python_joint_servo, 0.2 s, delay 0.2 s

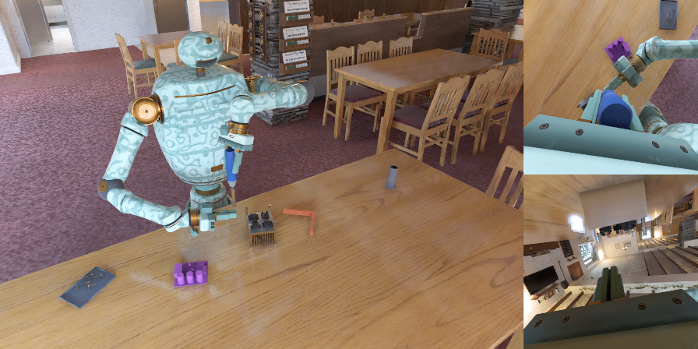R joints 25 40 -40 99 137 -46 106, 465 -81 145, 26 96 -12, -97 26 -1, 3. L joints 109 10 -86 91 124 -91 40, 469 -77 337, 12 -31 -94, -94 -35 0, 32. Torso joints 319. Base. Camera 1409 -492 930, -74 42 -52, 50 86 -2
right.servo_j([0.443, 0.705, -0.692, 1.720, 2.387, -0.810, 1.842])
right.gripper.move(0.003)
left.servo_j([1.900, 0.175, -1.501, 1.592, 2.162, -1.593, 0.690])
left.gripper.move(0.032)
torso.move(0.319)
base.move(0.000, 0.000, 0.000)

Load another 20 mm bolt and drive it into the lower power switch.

right.gripper.move(0.000)
left.servo_j([1.868, 0.186, -1.514, 1.617, 2.118, -1.568, 0.691])
left.gripper.move(0.000)
